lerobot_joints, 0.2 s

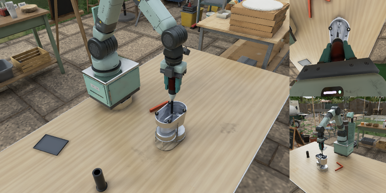R joints -5 21 -6 108 3 51 78, 440 -29 308, 0 0 -100, 98 17 0, 37. Camera 862 -647 848, -54 57 -62, 75 66 -5
{"j1.pos": -4.6, "j2.pos": 21.1, "j3.pos": -5.6, "j4.pos": 108.5, "j5.pos": 2.5, "j6.pos": 50.7, "j7.pos": 77.7, "grip.pos": 39}

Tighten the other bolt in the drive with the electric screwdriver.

{"j1.pos": -4.6, "j2.pos": 21.2, "j3.pos": -5.6, "j4.pos": 108.7, "j5.pos": 2.5, "j6.pos": 50.3, "j7.pos": 77.7, "grip.pos": 29}
